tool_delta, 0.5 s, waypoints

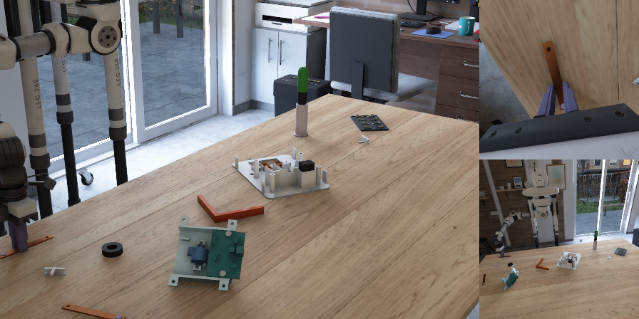R -498 767 1385, 0 100 0, 74 0 -67, 16. Base. Camera 779, 0 37 93, 100 0 0

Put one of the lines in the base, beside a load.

R501500486500500500485 B500500500
